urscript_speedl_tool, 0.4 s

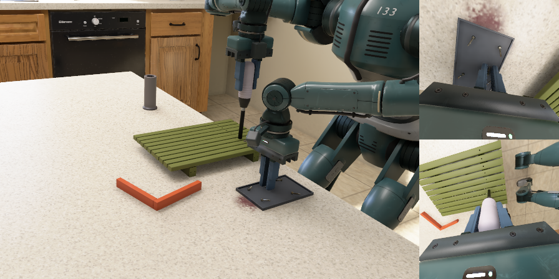R 113 306 1083, 0 100 -1, 84 1 55, 33. L 165 475 885, 0 100 0, -61 0 79, 10. Base. Camera 490, 3 39 92, 100 -7 0

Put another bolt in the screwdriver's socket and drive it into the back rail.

speedl(in_tool([0.000, 0.000, 0.000, 0.00, 0.00, 0.00]), a=5) # right
rq_move(255) # right
speedl(in_tool([0.002, 0.000, -0.001, 0.00, 0.00, 0.00]), a=5) # left
rq_move(254) # left
set_base([0.000, 0.000, 0.000])
